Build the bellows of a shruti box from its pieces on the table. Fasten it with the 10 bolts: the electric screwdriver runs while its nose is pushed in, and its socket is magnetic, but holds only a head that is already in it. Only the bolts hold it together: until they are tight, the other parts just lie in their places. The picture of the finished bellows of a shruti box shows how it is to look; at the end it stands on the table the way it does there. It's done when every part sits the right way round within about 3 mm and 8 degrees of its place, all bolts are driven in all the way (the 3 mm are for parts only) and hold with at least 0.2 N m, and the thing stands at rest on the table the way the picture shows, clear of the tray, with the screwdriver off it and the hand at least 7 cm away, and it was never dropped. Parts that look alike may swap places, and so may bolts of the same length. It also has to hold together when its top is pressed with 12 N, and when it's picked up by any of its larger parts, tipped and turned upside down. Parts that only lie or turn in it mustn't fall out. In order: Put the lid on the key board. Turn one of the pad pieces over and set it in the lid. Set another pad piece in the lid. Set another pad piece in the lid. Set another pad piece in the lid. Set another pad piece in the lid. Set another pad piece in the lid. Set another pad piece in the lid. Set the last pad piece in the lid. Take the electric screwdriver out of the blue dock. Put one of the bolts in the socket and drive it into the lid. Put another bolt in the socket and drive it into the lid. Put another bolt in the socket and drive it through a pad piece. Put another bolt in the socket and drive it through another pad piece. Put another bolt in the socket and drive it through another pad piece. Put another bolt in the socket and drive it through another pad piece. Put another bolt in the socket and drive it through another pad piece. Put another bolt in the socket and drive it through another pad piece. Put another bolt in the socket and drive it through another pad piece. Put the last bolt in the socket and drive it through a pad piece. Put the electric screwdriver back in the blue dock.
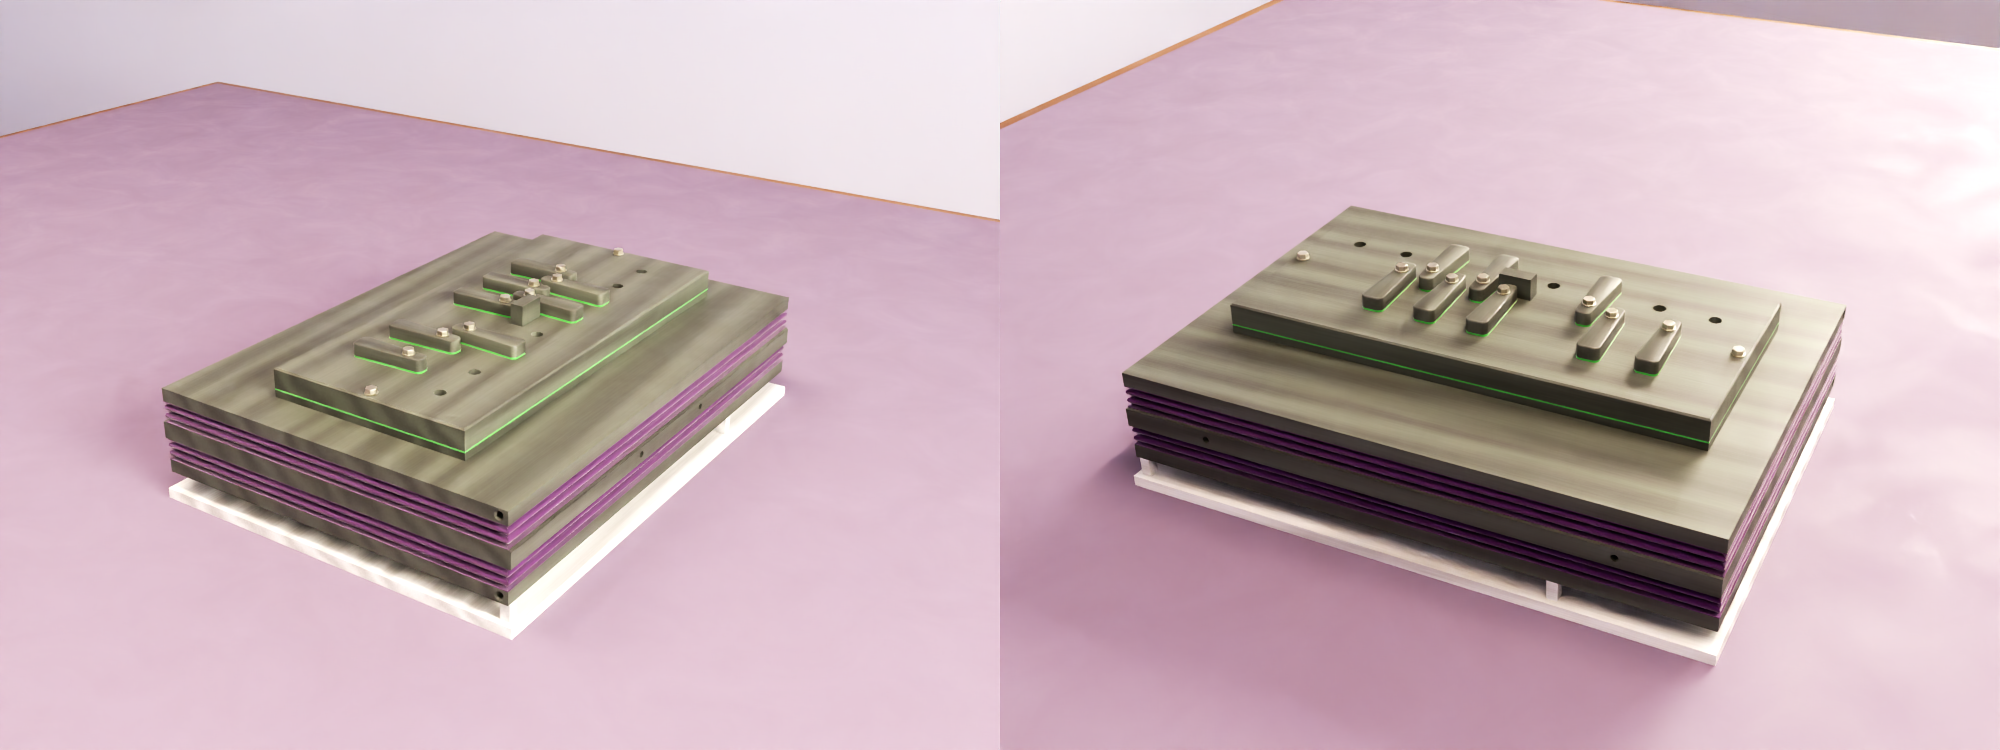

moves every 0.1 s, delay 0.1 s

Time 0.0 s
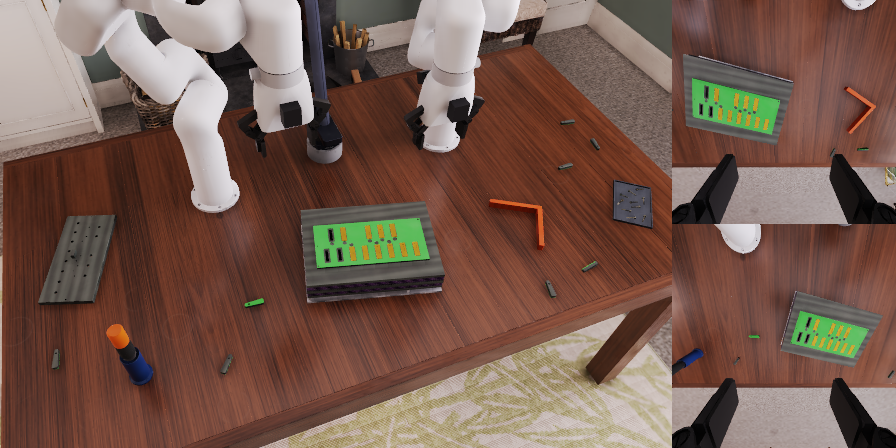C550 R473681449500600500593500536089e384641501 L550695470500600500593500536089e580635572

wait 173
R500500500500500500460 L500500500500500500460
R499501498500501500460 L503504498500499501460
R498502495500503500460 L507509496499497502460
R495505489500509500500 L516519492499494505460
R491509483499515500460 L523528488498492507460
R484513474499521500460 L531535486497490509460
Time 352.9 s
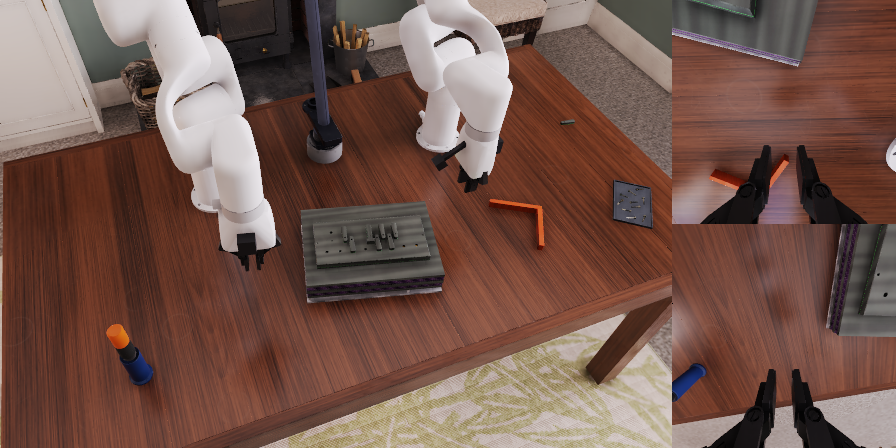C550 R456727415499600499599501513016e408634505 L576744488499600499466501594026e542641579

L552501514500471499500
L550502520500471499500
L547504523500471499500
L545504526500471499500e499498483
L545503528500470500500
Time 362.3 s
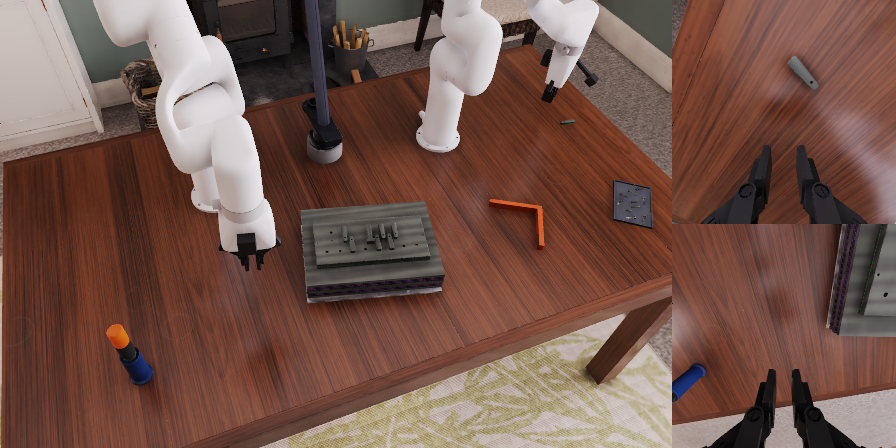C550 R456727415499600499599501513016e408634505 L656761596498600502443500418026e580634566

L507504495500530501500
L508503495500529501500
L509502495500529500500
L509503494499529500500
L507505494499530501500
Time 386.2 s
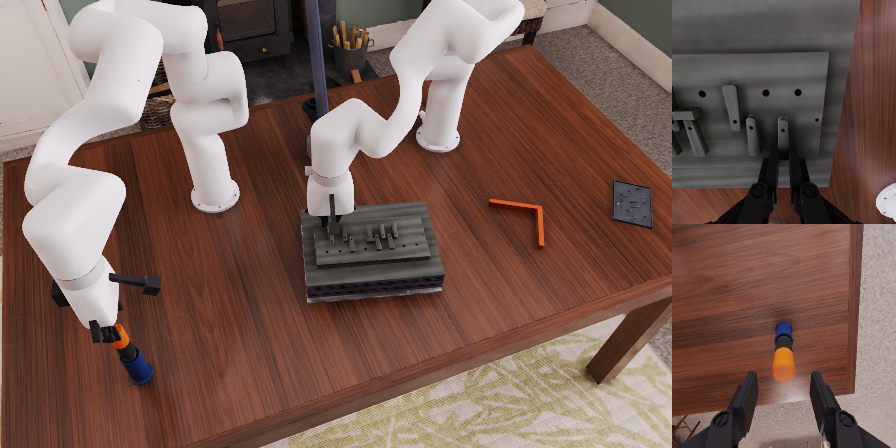C550 R398720375500600500520500402054e419637478 L493749458500600500401500490011e566645523

L500503500
L500503500
L500502500
L500503500
L500500500
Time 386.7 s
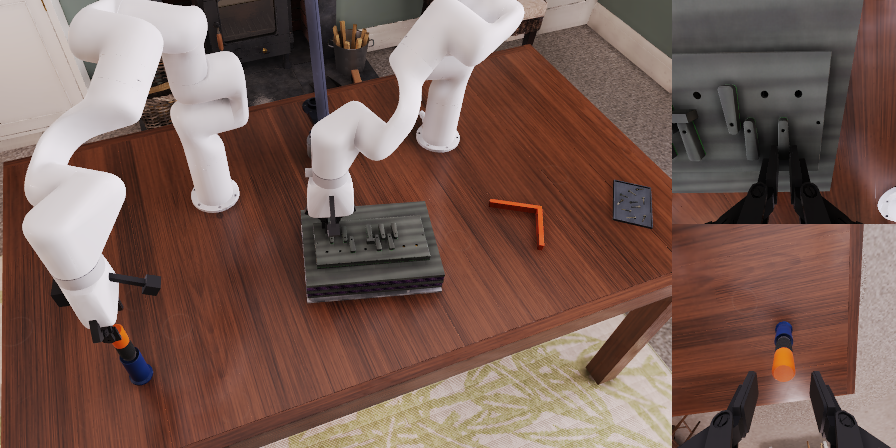C550 R398720375500600500520500402054e419637478 L493750458500600500401500490011e566645522

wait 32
L500499500
hold
L501499500
L501500500
hold
L500501500500500500514
L500501500500500500505
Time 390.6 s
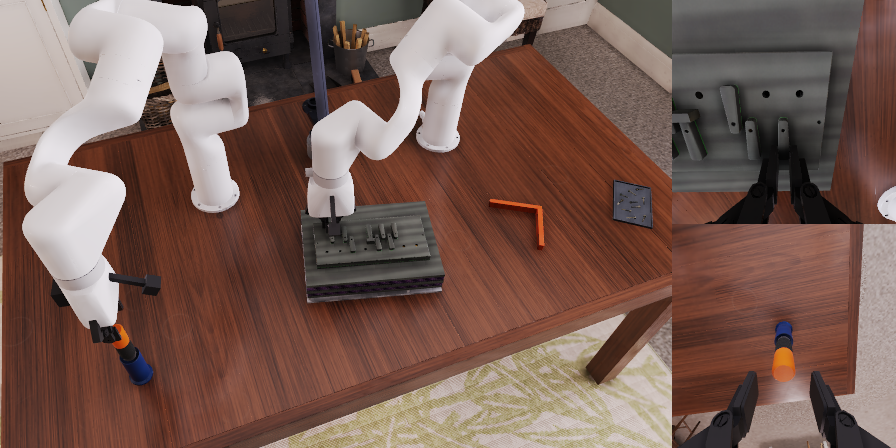C550 R398720375500600500520500402054e419637478 L494750458500600500401500490011e566645523

hold
hold
L500499500
L500496500
L500492500
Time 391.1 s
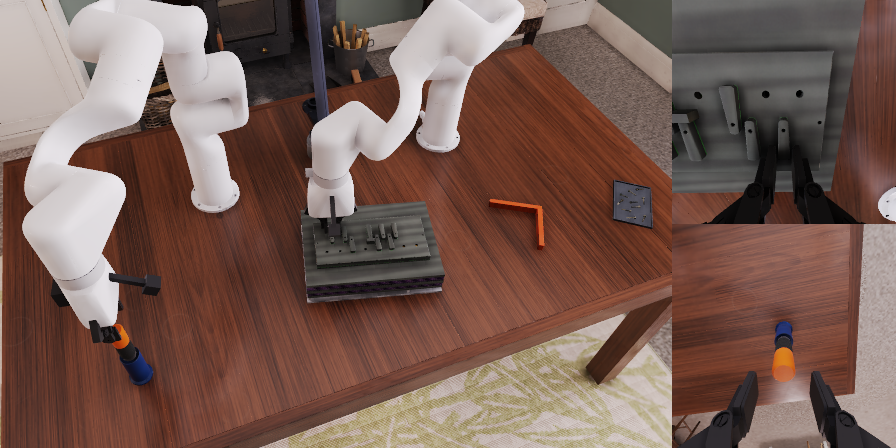C550 R398720375500600500520500402054e419637478 L494750458500600500401500490016e566645522

L500489499
L500491499
L500494499
hold
hold
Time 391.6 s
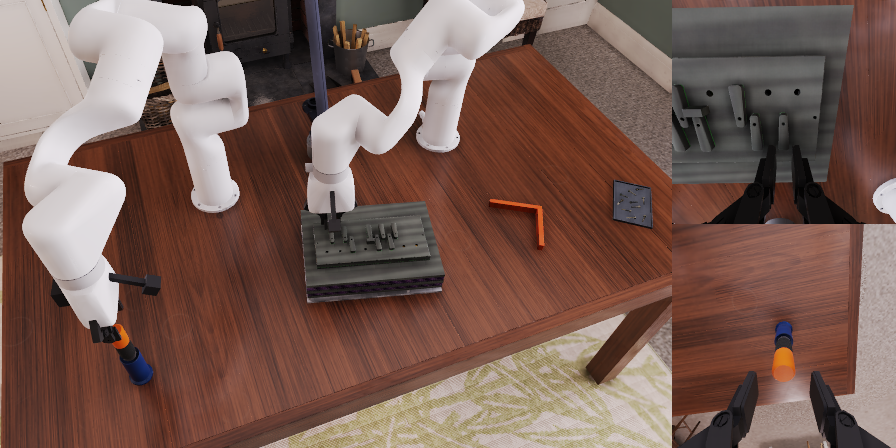C550 R398720375500600500520500402054e419637478 L494746457500600500401500490016e566644524

hold
Le488496510
hold
hold
hold
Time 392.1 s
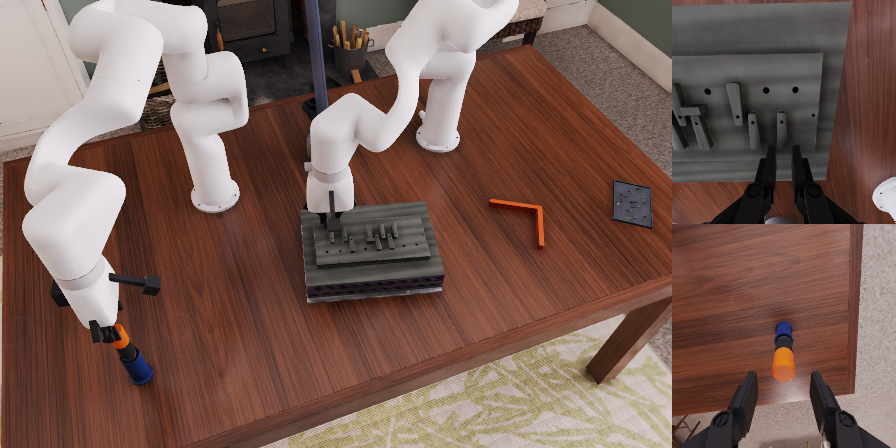C550 R398720375500600500520500402054e419637478 L493746458500600500401500490016e563643527

hold
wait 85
R499502500
R497506500500500501500
R496516500
R498528500
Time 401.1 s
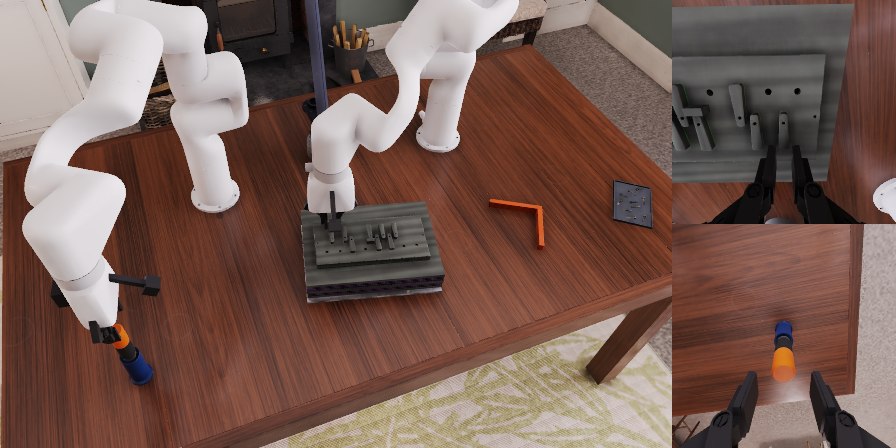C550 R398721375500600500520500402054e419638477 L494746457500600500401500490016e563643527

R500536500
R501538500
R500533500
R499525501
R500514500499500500460
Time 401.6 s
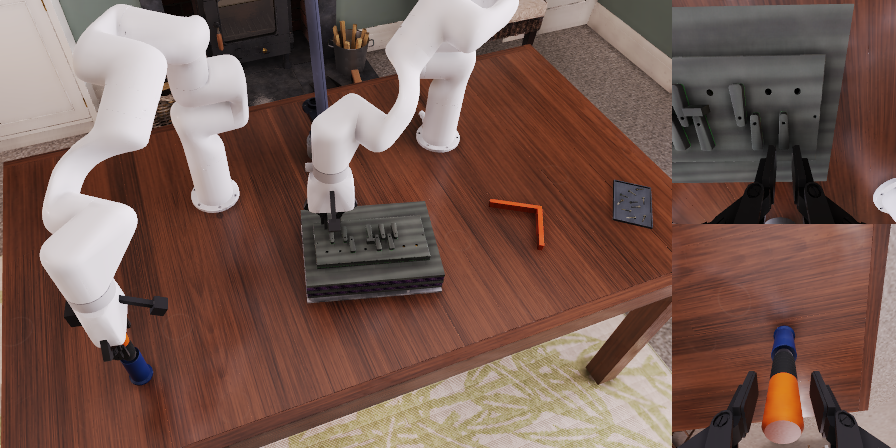C550 R397738375499600501520501402054e420640472 L494746457500600500401500490016e563643527

R500506500499500500460
R500502500500500500460
R500500500500500500460
R500499499500500500463
hold
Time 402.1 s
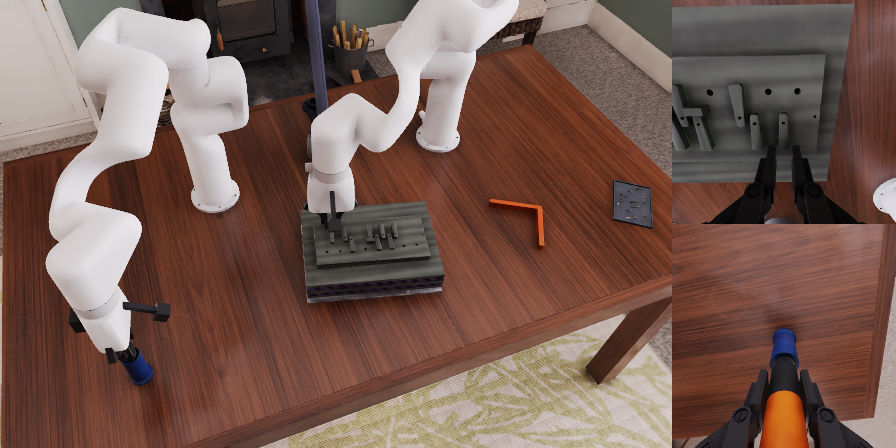C550 R397742375499600501520501402032e421640471 L494746457500600500401500490016e563643527

hold
hold
hold
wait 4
Re490498503
hold
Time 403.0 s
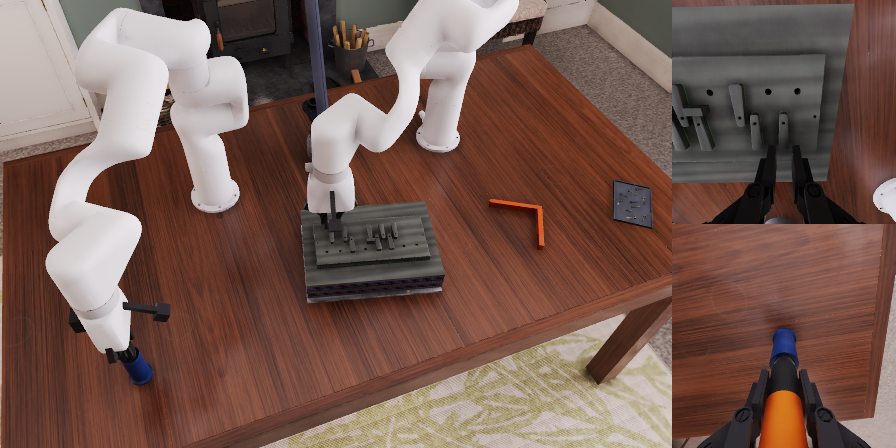C550 R397742375499600501520501402030e421640471 L494746457500600500401500490016e563643527

hold
hold
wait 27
L501499500
L502497501
L509493502500498500500
